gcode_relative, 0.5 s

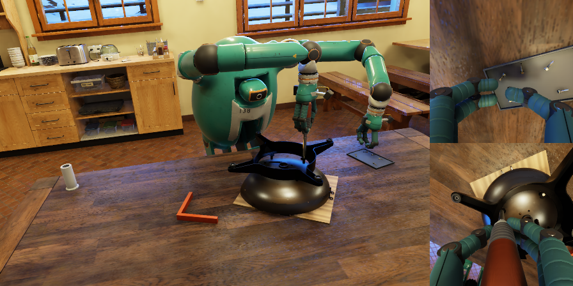R 489 -3 224, 1 0 -100, 39 -92 0, 18, tips 0 -19 146, 12 16 146, -12 17 147. L 429 358 36, -12 -4 -99, 93 -35 -10, 9, tips 0 14 129, 12 -12 131, -12 -12 131. Base. Camera 1248 -638 614, -85 34 -41, 41 91 -8

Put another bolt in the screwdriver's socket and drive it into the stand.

T1 G91 G1 X-0.4 Y0.8 Z-5.3 A0.0 B0.0 C0.0 S3.0
T2 G91 G1 X0.0 Y0.0 Z0.0 A0.0 B0.0 C0.0 S9.3
